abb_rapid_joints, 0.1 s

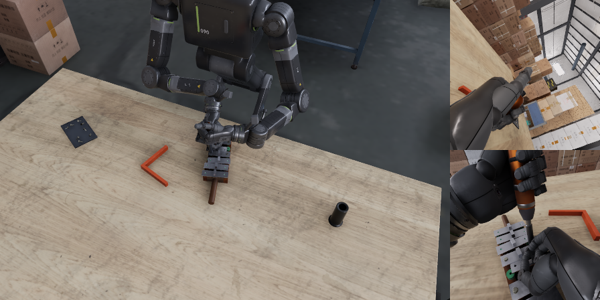R joints 31 4 -77 105 -18 -80 118, 378 157 46, 27 62 -74, 92 -39 1, 0, tips 18 40 106, 19 49 107, 7 45 64, -11 42 58, -22 42 52. L joints 8 23 -8 104 116 -51 22, 423 86 215, -21 -94 26, -97 24 6, 0, tips 66 -95 79, 22 -32 70, 5 -30 61, -11 -29 59, -29 -50 72. Torso joints 282. Base. Camera 1167 517 1083, -58 -25 -77, -40 91 1
T_ROB_R: MoveAbsJ [31.4,4.1,-76.9,104.8,-18.3,-80.5,118.4], vmax, fine, tool0;
T_ROB_R: g_MoveTo 0.0;
T_ROB_R: Set_thumb [17.7,39.9,105.9];
T_ROB_R: Set_index [19.5,49.5,107.1];
T_ROB_R: Set_middle [6.8,44.9,64.3];
T_ROB_R: Set_ring [-10.5,42.1,57.7];
T_ROB_R: Set_little [-21.5,41.5,51.7];
T_ROB_L: MoveAbsJ [7.8,23.5,-8.5,103.6,116.1,-50.6,22.1], vmax, fine, tool0;
T_ROB_L: g_MoveTo 0.0;
T_ROB_L: Set_thumb [66.3,-95.4,78.7];
T_ROB_L: Set_index [21.6,-32.4,70.1];
T_ROB_L: Set_middle [4.8,-29.7,61.4];
T_ROB_L: Set_ring [-11.0,-28.6,59.0];
T_ROB_L: Set_little [-29.5,-50.2,72.2];
Set_torso [281.9];
Set_base [0.0,0.0,0.0];

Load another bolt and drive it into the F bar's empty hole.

T_ROB_R: MoveAbsJ [31.3,4.1,-77.0,104.6,-18.4,-80.2,118.6], vmax, fine, tool0;
T_ROB_R: Set_thumb [17.9,42.8,104.4];
T_ROB_R: Set_index [19.6,47.6,106.1];
T_ROB_R: Set_ring [-10.6,42.2,57.6];
T_ROB_R: Set_little [-21.0,40.7,52.5];
T_ROB_L: MoveAbsJ [7.8,24.0,-8.6,103.9,115.7,-50.4,22.7], vmax, fine, tool0;
T_ROB_L: Set_thumb [64.4,-95.9,79.6];
T_ROB_L: Set_index [22.2,-35.0,64.0];
T_ROB_L: Set_middle [5.1,-32.7,58.2];
T_ROB_L: Set_ring [-11.0,-30.7,55.5];
T_ROB_L: Set_little [-29.4,-49.8,71.7];
Set_base [-0.1,0.2,0.0];
